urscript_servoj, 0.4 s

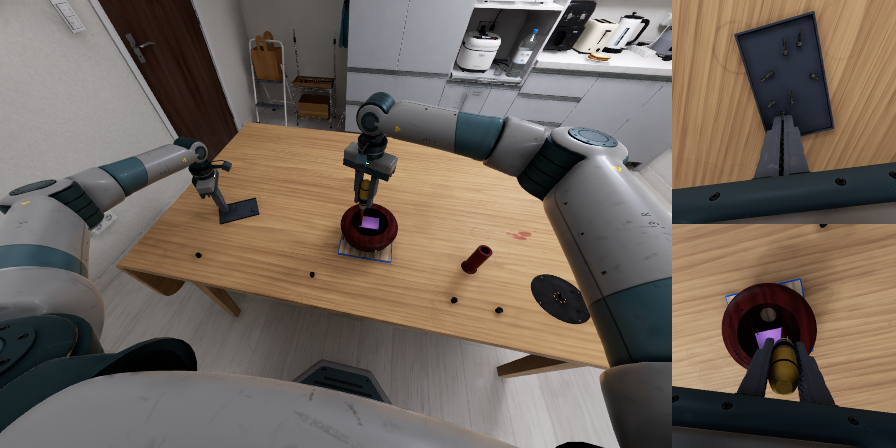R joints 88 11 -90 86 -92 89 -85, 619 32 941, 0 1 -100, 35 94 1, 29. L joints 63 58 -74 68 -100 78 -55, 631 571 776, 0 0 -100, -90 -44 0, 2. Torso joints 707. Base. Camera 130 18 1427, 61 12 -78, 20 -98 0
servoj([1.5275, 0.1917, -1.5623, 1.5027, -1.6130, 1.5611, -1.4799]) # right
rq_move(196) # right
servoj([1.0940, 1.0194, -1.2932, 1.1873, -1.7513, 1.3553, -0.9627]) # left
rq_move(252) # left
set_torso([0.707])
set_base([0.000, 0.000, 0.0000])

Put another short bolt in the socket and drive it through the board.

servoj([1.5214, 0.1890, -1.5695, 1.5006, -1.6226, 1.5566, -1.4794]) # right
rq_move(216) # right
servoj([1.0948, 1.0180, -1.2933, 1.1848, -1.7512, 1.3562, -0.9638]) # left
rq_move(255) # left
set_base([0.000, 0.000, 0.0005])
